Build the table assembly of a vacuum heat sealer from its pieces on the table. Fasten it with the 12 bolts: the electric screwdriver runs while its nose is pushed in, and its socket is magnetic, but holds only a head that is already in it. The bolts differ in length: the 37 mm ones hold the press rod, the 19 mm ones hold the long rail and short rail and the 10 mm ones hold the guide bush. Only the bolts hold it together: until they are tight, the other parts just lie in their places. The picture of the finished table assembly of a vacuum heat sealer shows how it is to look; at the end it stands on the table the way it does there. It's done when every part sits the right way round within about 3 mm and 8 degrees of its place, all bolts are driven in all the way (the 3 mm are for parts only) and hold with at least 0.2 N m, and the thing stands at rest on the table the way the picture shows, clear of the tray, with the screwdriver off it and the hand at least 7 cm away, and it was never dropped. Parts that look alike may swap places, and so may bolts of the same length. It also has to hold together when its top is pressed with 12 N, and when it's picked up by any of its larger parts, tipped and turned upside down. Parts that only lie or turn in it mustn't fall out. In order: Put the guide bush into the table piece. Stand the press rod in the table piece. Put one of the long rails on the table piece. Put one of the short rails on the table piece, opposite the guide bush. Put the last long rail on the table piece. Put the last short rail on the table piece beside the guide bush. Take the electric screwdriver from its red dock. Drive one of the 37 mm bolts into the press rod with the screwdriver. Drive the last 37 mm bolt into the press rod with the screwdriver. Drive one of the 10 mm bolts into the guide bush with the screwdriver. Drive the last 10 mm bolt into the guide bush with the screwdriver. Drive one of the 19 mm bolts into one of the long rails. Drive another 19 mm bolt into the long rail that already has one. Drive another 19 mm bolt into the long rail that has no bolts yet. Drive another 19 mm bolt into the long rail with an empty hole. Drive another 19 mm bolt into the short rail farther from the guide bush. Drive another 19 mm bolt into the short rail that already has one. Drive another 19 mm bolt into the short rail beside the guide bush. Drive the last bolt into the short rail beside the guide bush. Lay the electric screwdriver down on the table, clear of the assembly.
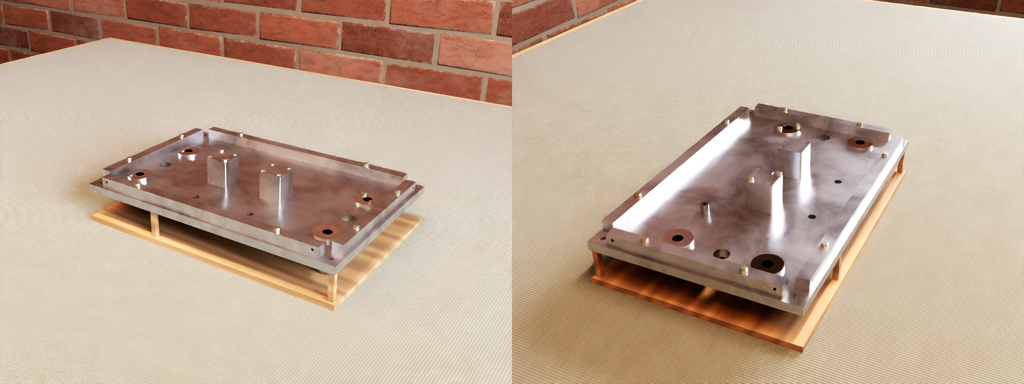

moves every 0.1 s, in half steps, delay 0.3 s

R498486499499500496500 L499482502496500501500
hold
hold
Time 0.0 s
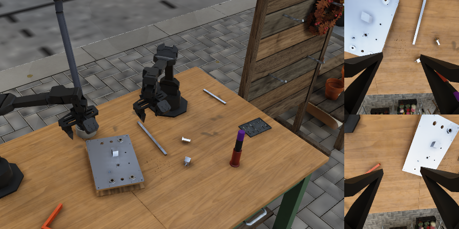C539 R429787566498600499577502564066 L493796609501600502578498563066

L500482500
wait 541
L501484502494500500470
L516494511493494502500
L533510524493486502500
L553522535491478502500
L567532543491472502500
L576546548491468504500
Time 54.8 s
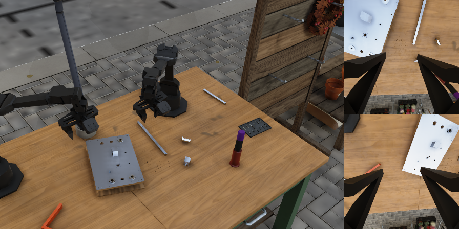C539 R429787566498600499577502564066 L493798610501600503577498563051

L581558553491466504500
L584566556491464502500
L584568556491462502500
L585570554491460502500
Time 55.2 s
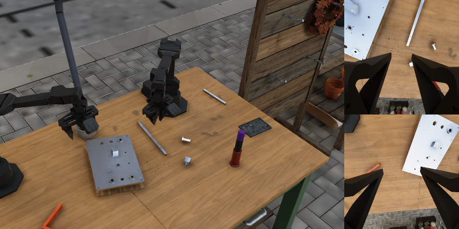C539 R429787566498600499577502564066 L503807616500600502568499573036

L585570552489458501500
L590570551489458501500
L589570553492456500500
L587570553492456500500
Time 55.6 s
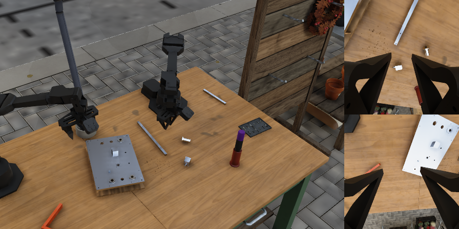C539 R429787566498600499577502564066 L515820625499600500552500585036

L583568552492456500500
L574564547492460500500
L565560545494462500500
L552546537494468498500
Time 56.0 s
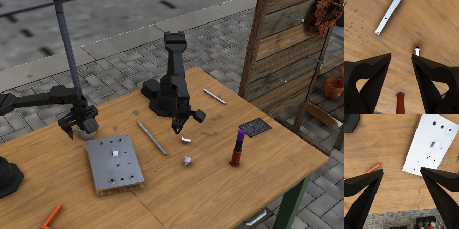C539 R429787566498600499577502564066 L529834633499600498531502595036

L542534528496474499500
L530522519496482499500
L520512512496488499500
L512506508498492499500
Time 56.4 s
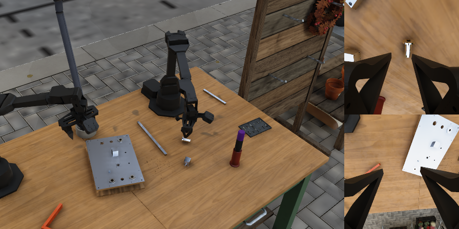C539 R429787566498600499577502564066 L539844641499600497512503599036

hold
L504498499
hold
hold
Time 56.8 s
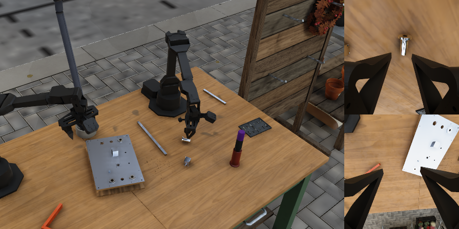C539 R429787566498600499577502564066 L541847643500600496507504600036

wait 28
L502502499
L498516499
L496530501498500499500
L495536503
L493536502501502498500
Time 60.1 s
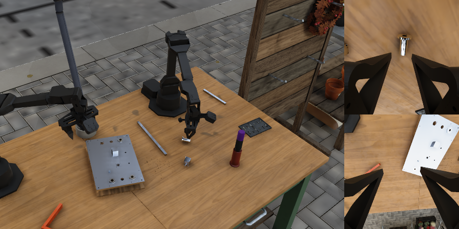C539 R429787566498600499577502564066 L542847643500600496506504600036

L493530502
L496522501
L498514499
hold
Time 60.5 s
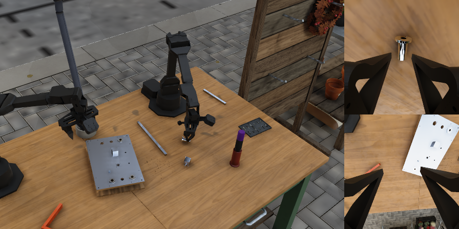C539 R429787566498600499577502564066 L541853644500600497506503600036

hold
hold
L501498498498500499464
hold
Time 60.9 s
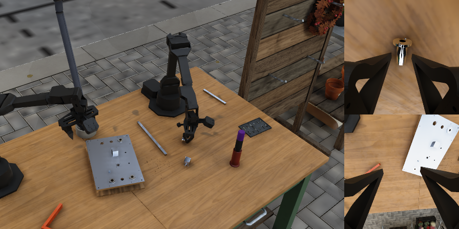C539 R429787566498600499577502564066 L541856644500600497507503600036

hold
hold
hold
hold
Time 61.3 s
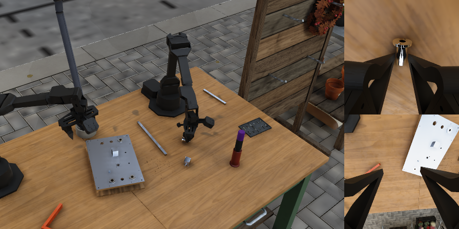C539 R429787566498600499577502564066 L541856644500600497507503600018

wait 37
R499486502502500494482
R512494509500498492500 L496478493496500499500
R530506525502496486500 L490450485492498500500
R551516541502492478500 L476420473485494500500
R570524556504490472500 L463394453475492501500
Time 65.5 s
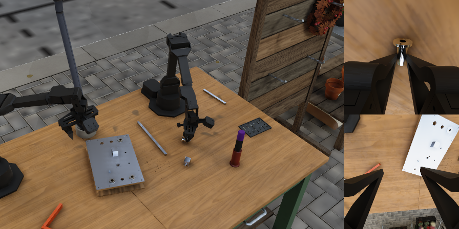C539 R429787566498600499577502564061 L541856644500600497507503600015

R582524564506488464500 L448388438468488504500
R592526567507488460500 L435392434462484508500
R599524569507490458500 L424402429459478514500
R603524570510490457500 L416410427459476520500
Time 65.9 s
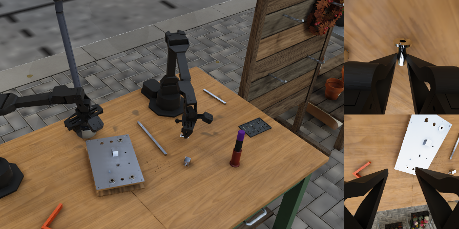C539 R439791572511599501574491567048 L536845641499600490502510600015

R605524572512492458500 L410414421460474526500
R606526575512492456500 L407416416460474531500
R605526572514492458500 L407420414464472534500
R603524572514492458500 L409424417466472534500
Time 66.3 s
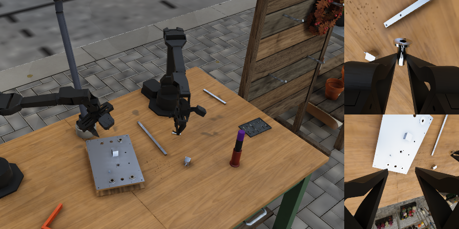C539 R452795581529596505567476570048 L526836633494597475490524597015

R594520565512492462500 L410428421471472538500
R583514560511492466500 L412434428475474539500
R569504552510492470500 L415440431478474542500
R556488544510494472500 L421442433481476540500
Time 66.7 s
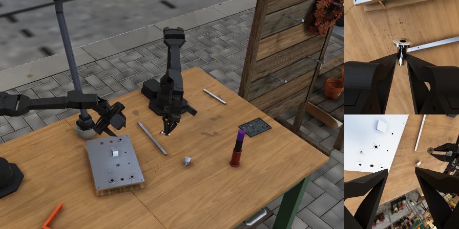C539 R468801591548587513557458570048 L512827622483590459470535589015

R542476534509496475500 L428442437483476541500
R530474527 L435444443486480538500
R519474520504498486500 L445448450487482532500
L456454457491486526500
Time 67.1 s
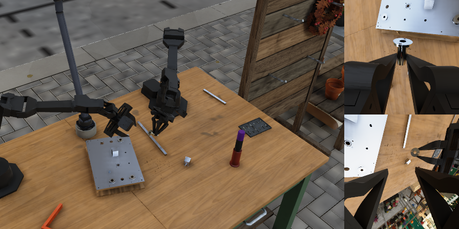C539 R479805599559579518549447569048 L499820612472581448451534580015

L468460466492490521500
L476466475492494514500
hold
hold
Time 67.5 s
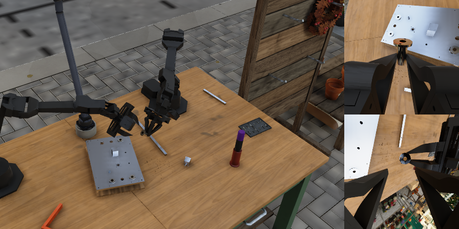C539 R481805601562576520546444569048 L492816606464573442438528574015

L493476488495498505500
hold
hold
hold
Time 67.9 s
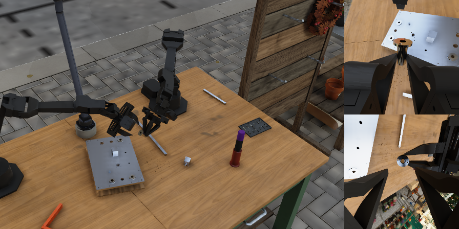C539 R481805601562576520546444569048 L490815605463572441436526572015

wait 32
R508478508502498492500
R514488516502496492500
R520498524
R527508530502494492500
R530506533
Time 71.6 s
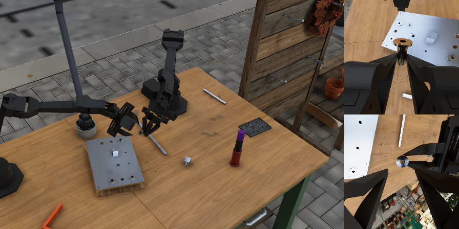C539 R481805601562576520546444569048 L490815604462571441436526572015

R529502529
R525494521
R519486515
hold
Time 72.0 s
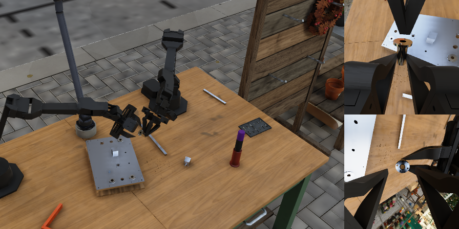C539 R484809604562576521545444570048 L490815604462571441436526572015

hold
hold
hold
hold
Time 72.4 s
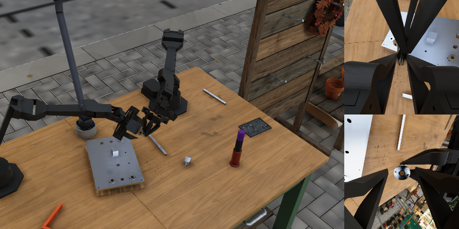C539 R486813606562576522544444570048 L490815604462571441436526572015

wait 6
R506470508502498492460
R506470508502498492460
R507470506502498492460
R507470506502498494463
hold
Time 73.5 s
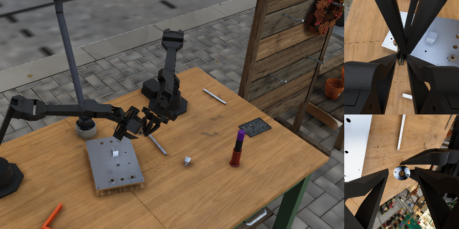C539 R486813606562575522544444570042 L490814604462571441436526572015

hold
hold
hold
hold
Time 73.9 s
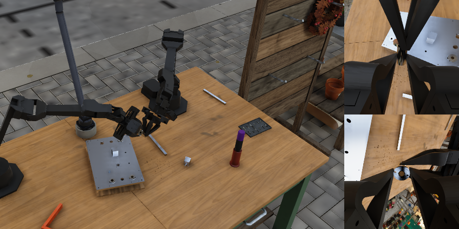C539 R486812606561576522544444570027 L490814604462571441436526572015

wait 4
L496480493495500503521
hold
hold
L498480493494500500500
hold
hold
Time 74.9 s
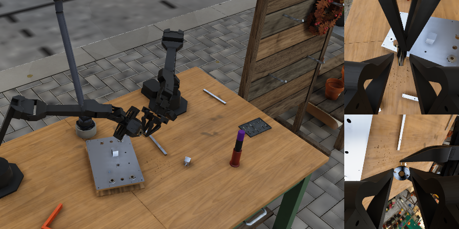C539 R486813606561576522544444570027 L489814604462571441435525572032

L499480496
L506468508
L517454521
L526444532496498501500
L532442534
L528452528
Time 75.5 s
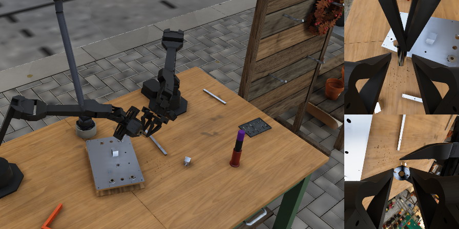C539 R487813606561576522544444570027 L489814605462571441436525572036

L519460522
hold
hold
L505478504
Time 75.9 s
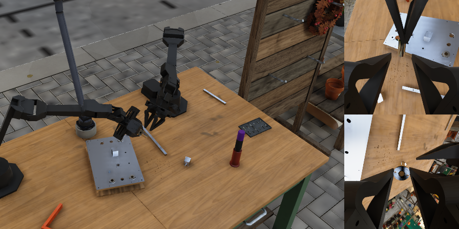C539 R487813606561576522544444570027 L493809609462571441435525572036

hold
hold
hold
hold
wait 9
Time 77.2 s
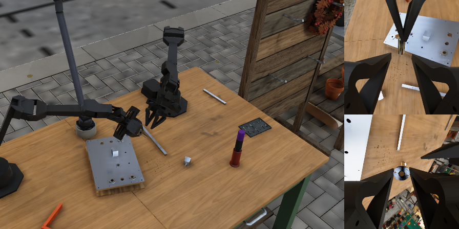C539 R487813606561576522544444570027 L494808611462571441436525572036

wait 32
R502470507 L504480499494500498510
R487474511494494498500 L510486501491504494500
R468478518488488505500 L516492500487512488500
R444482524482482512500 L525500499482518483500
R428480530479480515500 L532506496479522480500
R419476530477478516500 L535512495480524476500
